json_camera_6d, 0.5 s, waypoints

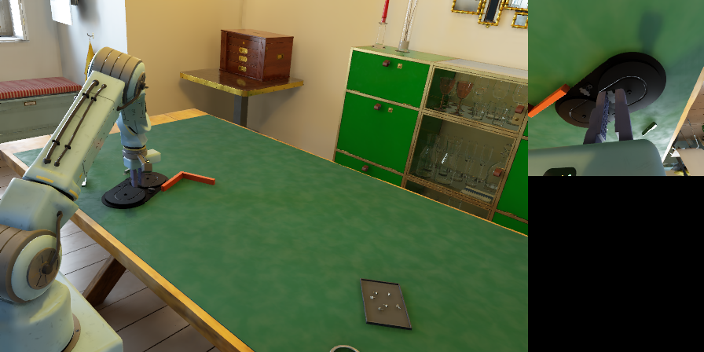R -388 19 1263, -9 90 42, -66 26 -71, 11. Base. Camera 640, 8 -91 -42
{"arm": {"position": [-0.388, 0.019, 1.263], "rotation": [0.747, 0.339, -0.572, -0.659, 0.261, -0.706], "gripper": 0.011}, "base": [0.000, 0.000, 0.000]}

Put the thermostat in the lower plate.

{"arm": {"position": [-0.447, -0.010, 1.322], "rotation": [0.925, 0.238, -0.296, -0.367, 0.357, -0.859], "gripper": 0.000}, "base": [0.000, 0.000, 0.000]}
